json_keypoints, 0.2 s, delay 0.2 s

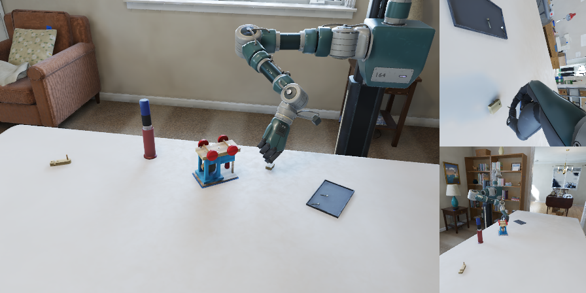R 410 -411 40, -14 -45 -88, 99 -1 -15, 0, tips 18 40 106, 19 52 108, 7 45 63, -10 43 56, -22 42 51. Base. Camera 1393 -425 662, -85 -12 -51, -15 99 1
{"arm": {"points": [426.8, -356.4, 146.0, 399.9, -410.5, 41.9, 419.7, -410.7, 38.8], "thumb": [17.8, 40.0, 106.1], "index": [19.0, 52.3, 107.9], "middle": [6.9, 45.1, 63.1], "ring": [-10.1, 42.8, 56.0], "little": [-21.7, 42.1, 51.2]}, "base": [0.0, 0.0, 0.000]}

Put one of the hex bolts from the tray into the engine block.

{"arm": {"points": [427.7, -333.1, 130.2, 401.4, -406.5, 38.4, 421.2, -406.8, 35.2], "thumb": [18.7, 43.8, 104.3], "index": [20.0, 47.5, 104.9], "middle": [6.9, 45.1, 63.0], "ring": [-10.6, 43.2, 56.3], "little": [-21.2, 41.4, 51.5]}, "base": [0.0, -0.2, 0.000]}
